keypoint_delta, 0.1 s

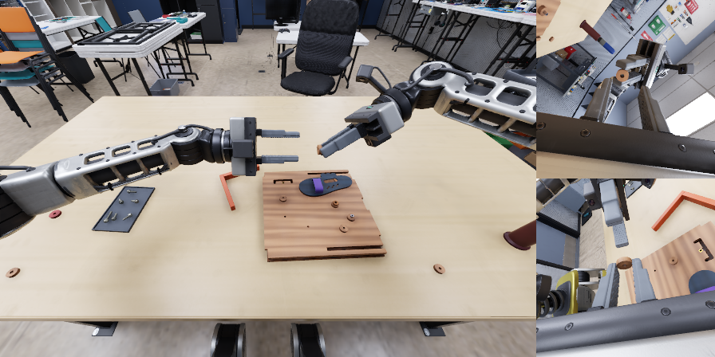R 116 241 305, -83 49 -26, 3 50 86, 19. L 49 236 308, 100 1 0, 1 -86 51, 36. Base. Head 0 47. Camera 1211, 0 73 68, 100 0 0

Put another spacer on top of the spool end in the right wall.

R502494504536547496542540481 L449494500503521501495519498 B500500500
